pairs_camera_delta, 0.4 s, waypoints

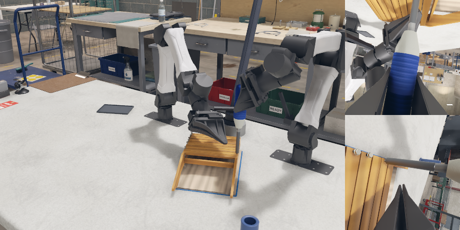R 163 81 1138, 21 78 -59, 26 -63 -74, 3. L 200 -22 1085, -78 31 55, -45 34 -83, 37. Camera 618, -2 -92 -38

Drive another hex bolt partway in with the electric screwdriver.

R: position x=+0 y=+0 z=+0 | L: position x=+3 y=-11 z=+0 rotation rx=-1.9 ry=-0.7 rz=+2.2 grip=-10
